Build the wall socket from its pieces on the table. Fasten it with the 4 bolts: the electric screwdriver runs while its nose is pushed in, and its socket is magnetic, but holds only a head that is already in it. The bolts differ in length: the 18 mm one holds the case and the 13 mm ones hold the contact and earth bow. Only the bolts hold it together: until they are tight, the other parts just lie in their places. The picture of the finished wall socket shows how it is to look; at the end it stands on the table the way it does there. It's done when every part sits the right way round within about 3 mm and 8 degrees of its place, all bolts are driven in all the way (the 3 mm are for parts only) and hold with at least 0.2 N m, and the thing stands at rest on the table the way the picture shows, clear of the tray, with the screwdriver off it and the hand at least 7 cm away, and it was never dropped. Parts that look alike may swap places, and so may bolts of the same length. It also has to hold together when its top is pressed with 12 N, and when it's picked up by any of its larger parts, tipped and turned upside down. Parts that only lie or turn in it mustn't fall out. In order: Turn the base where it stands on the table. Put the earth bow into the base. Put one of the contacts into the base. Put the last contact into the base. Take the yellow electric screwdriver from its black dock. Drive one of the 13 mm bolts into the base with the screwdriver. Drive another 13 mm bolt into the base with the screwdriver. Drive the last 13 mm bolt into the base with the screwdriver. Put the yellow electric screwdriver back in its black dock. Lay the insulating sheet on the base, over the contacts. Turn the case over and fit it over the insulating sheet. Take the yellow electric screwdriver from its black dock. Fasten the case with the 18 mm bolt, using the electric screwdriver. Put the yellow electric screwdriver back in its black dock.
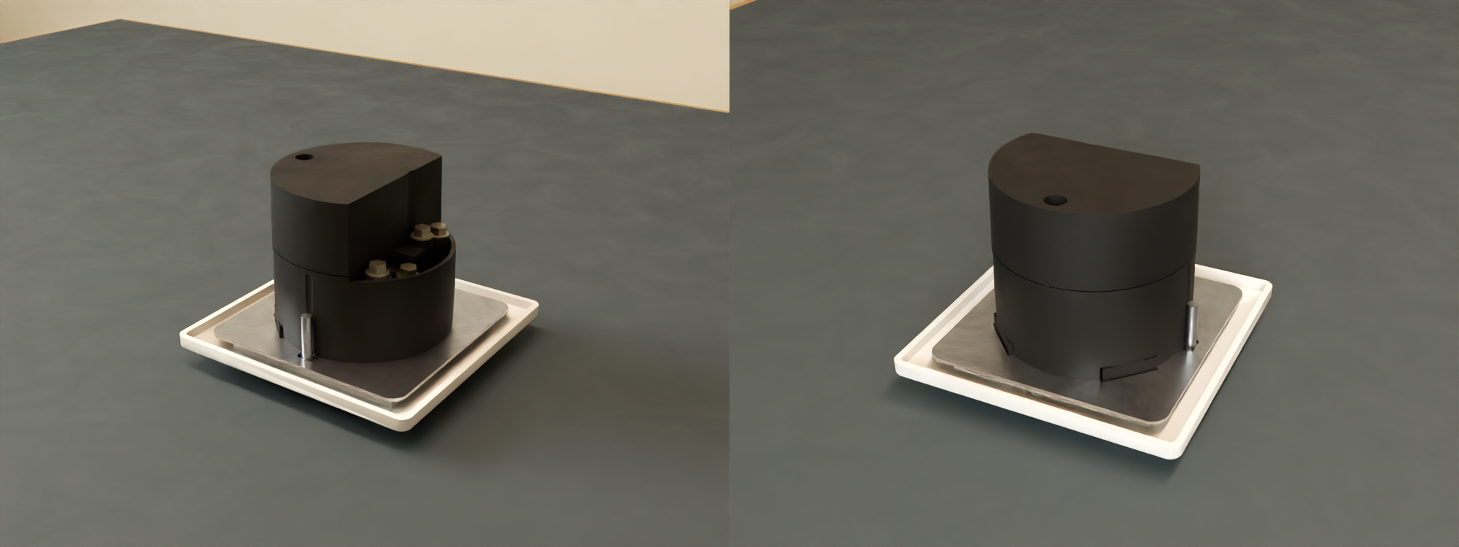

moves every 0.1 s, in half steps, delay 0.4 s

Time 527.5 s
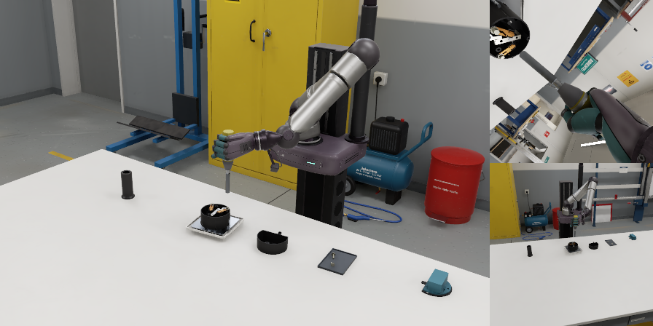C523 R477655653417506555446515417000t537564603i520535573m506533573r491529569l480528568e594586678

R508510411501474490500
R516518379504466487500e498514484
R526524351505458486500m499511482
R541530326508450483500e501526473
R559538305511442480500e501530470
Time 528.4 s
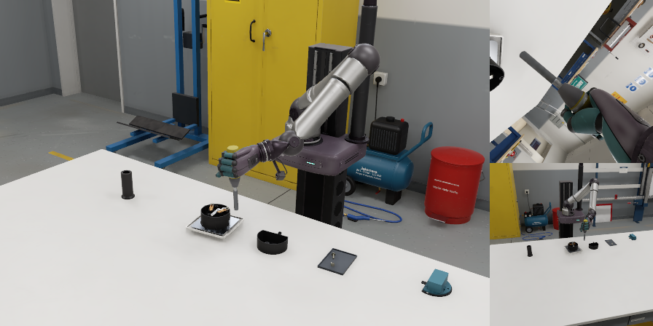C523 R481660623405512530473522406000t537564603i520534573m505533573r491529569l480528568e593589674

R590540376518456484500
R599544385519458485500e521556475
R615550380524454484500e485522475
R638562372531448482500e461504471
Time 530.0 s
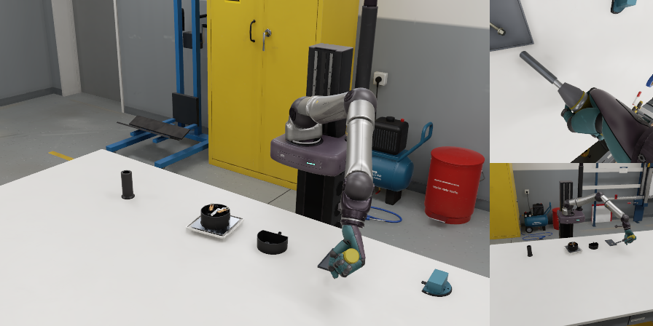C523 R557698543427556460568568472000t536564603i519534573m505533572r491528569l480528568e589618652

R496484507518500501500e460530478
R495484509514502500500
R495484509
R495488509507502498500
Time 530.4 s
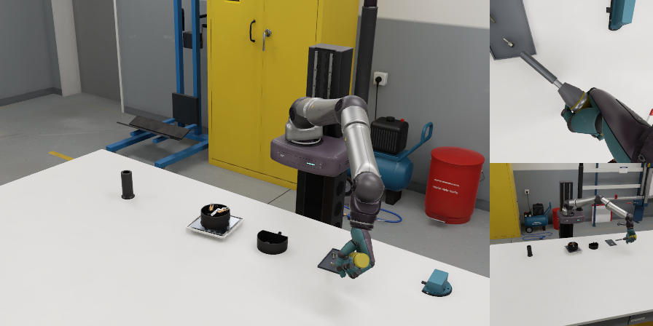C523 R561699544429561465568572486000t536564603i519534573m505533572r491528569l480528568e582622648

hold
R499494504503500500500
R499496504503500500500m500512483
Rt498510493
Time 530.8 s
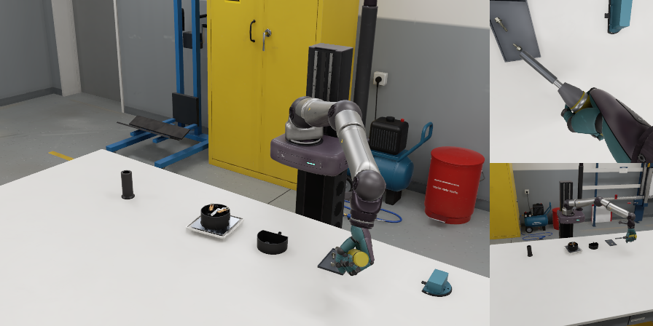C523 R560697545428563470568573493000t536564603i519534573m505533572r491528569l480528568e577625645

Rl498513479
hold
Ri502508482
R500504503
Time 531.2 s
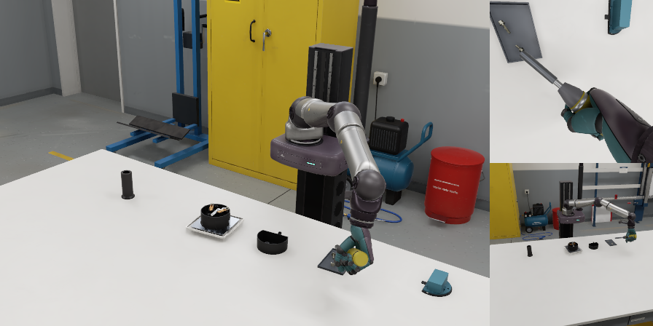C523 R560696545428564472567574494000t536564603i519534573m505533572r491528569l480528568e576627645

R500514503
R500530503
R499544504
R500552506t497509494
R500554506
R500544506
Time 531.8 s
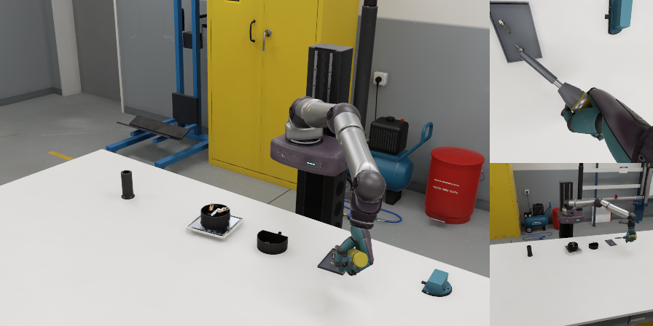C523 R560697545428564472567574494000t537565602i520534573m506533572r491528569l480528568e576628644

R500532506t497509495
R499516504
Rr498514482
hold
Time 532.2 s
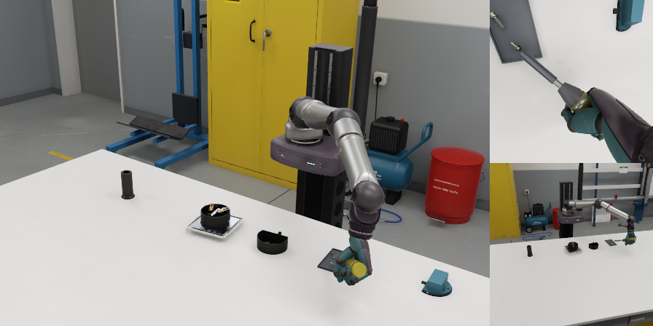C523 R560704545428564472567574494000t536565602i520534573m506533572r491528569l480528568e576632644

hold
R502496504
hold
hold
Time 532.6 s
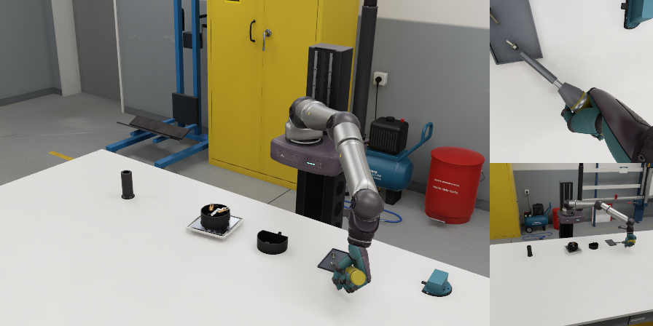C523 R560710545428563472567574494000t536564602i520534573m506533572r491528569l479528568e576634643

hold
hold
Rr499514483
hold
hold
hold
hold
hold
Rm500512484r498514483
Rt498509494
hold
hold
hold
Rl498513478
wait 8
Rm500512483
hold
hold
Rr498515484
hold
Rt497509494
hold
hold
Rt497509495
hold
hold
hold
hold
Rm499512483
hold
hold
hold
hold
Rm500512483l499513478
hold
hold
hold
hold
Rr499514483
hold
hold
Rl498513479
Rr498514483
hold
hold
hold
Rt498510494
hold
hold
Rm500512483
hold
hold
hold
hold
Rt497510493
hold
hold
hold
hold
hold
hold
R500498506
R502502507501498499500
R503508508501496499500
R503512511
R502512513500496500500i502508481
R500508511
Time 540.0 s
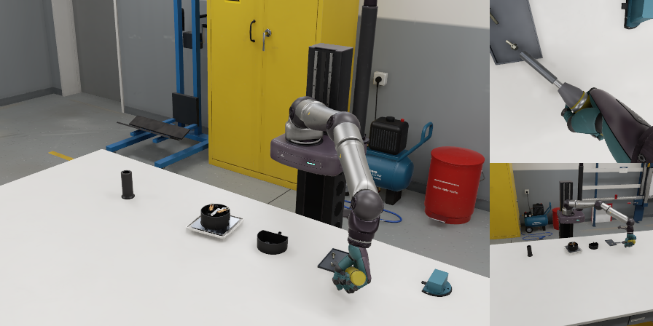C523 R560710545428564472567574494000t536565602i520535573m505533572r491528569l480528568e576634643

R500502508
hold
R502496504500500497500t497509494
hold
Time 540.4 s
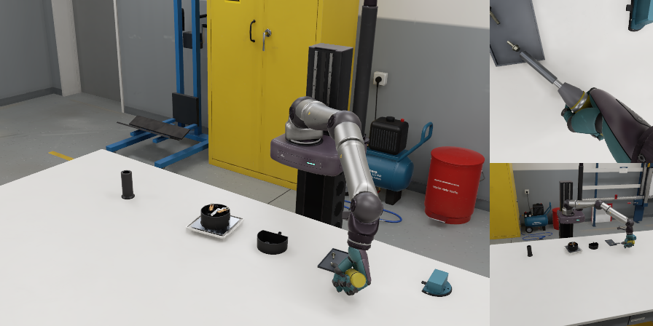C523 R560713546429564471567574496000t536565602i520534573m505533572r491528569l480528568e577633644

hold
R499496504
hold
Rl498513479
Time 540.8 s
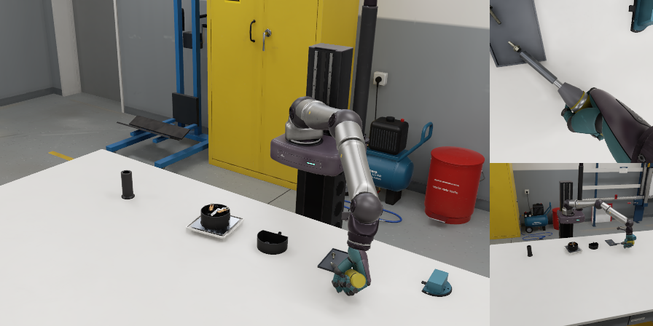C523 R560713547429563470567574496000t536565602i520534573m505533572r491528569l480528568e577632644

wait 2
R500496506
R499496507t498509495
R499494510
R499494510
R499496510
R499498510
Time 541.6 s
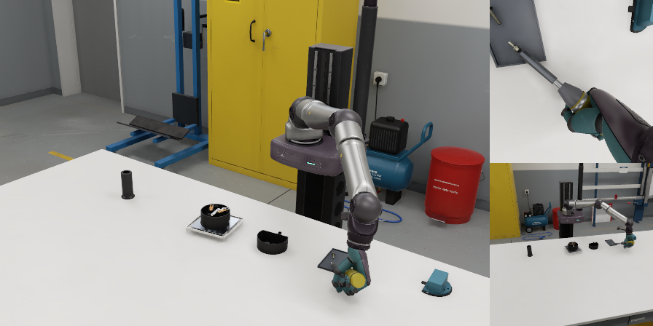C523 R560713547429564470568573496000t536565602i520534573m505533572r491528569l479528568e577632644

R499498510
R499496510
R497496511
R497496511
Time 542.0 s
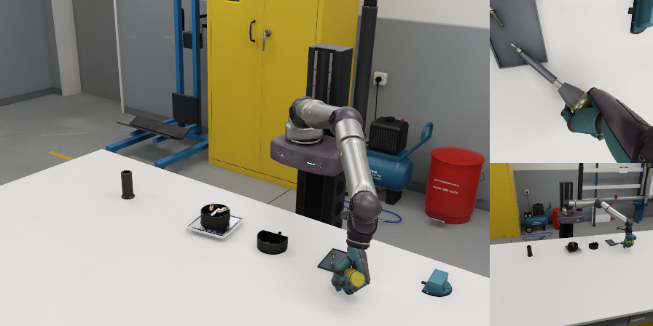C523 R560713548429564470568573496000t537565603i520534573m505533572r491528569l479528568e578630644

R499498513
hold
R500498511
R499498510t497510494
